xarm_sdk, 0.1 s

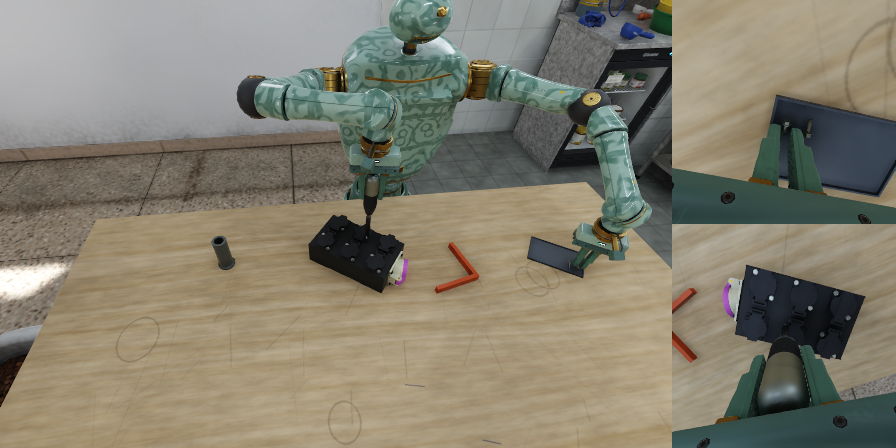R 497 -166 247, 7 -1 -100, -16 -99 0, 34. L 603 439 22, 0 0 -100, -57 -82 0, 9. Base. Camera 1116 -328 797, -69 8 -72, 12 99 1
right.set_servo_cartesian([497.5, -166.0, 246.8, -179.9, -4.0, -9.5])
right.set_gripper_position(266)
left.set_servo_cartesian([603.5, 439.2, 22.3, -180.0, 0.1, -35.0])
left.set_gripper_position(73)
base.move(0.0, 0.0, 0.0)

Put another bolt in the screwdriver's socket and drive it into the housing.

right.set_servo_cartesian([497.3, -166.0, 247.9, -179.9, -4.0, -9.5])
right.set_gripper_position(189)
left.set_servo_cartesian([602.7, 438.9, 17.6, -179.9, 0.1, -35.0])
left.set_gripper_position(75)
